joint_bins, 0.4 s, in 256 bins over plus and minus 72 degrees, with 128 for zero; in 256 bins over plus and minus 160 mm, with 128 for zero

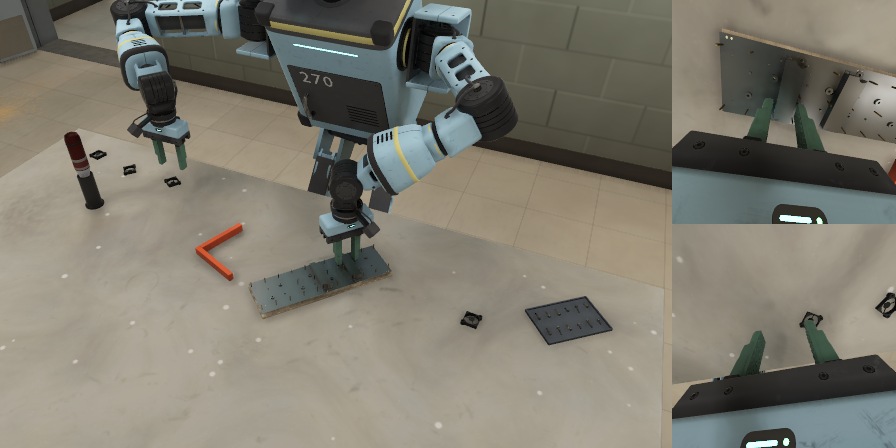R joints 118 71 -104 124 -97 79 52, 402 -332 106, 0 0 -100, 3 -100 0, 54. L joints 124 36 -124 106 -92 60 117, 474 198 37, 0 1 -100, 75 -66 0, 30. Torso joints 407. Base. Camera 1347 579 921, -70 -33 -64, -42 91 0

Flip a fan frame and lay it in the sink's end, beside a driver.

125 144 129 124 127 126 82 126 136 139 129 138 130 133 110 69 128 128 128 128
